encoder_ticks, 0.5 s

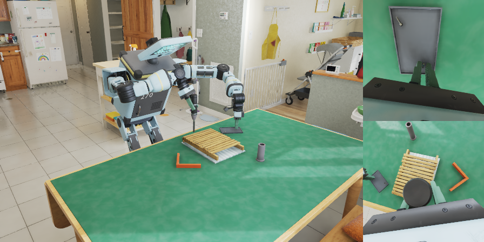R joints 122 20 -78 104 -110 85 -123, 546 2 268, 46 22 -86, 43 -91 -1, 36. L joints 120 61 -114 90 -89 67 -108, 518 419 23, 0 0 -100, -69 73 0, 11. Torso joints 386. Base. Camera 1716 -1017 804, -73 57 -37, 62 78 0
3434,2280,1156,3228,796,3011,654,36,3413,2738,751,3070,1032,2814,822,11,386,0,0,2048

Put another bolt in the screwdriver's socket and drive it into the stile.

3435,2280,1157,3229,797,3012,655,26,3417,2736,757,3053,1041,2823,805,50,386,0,0,2048
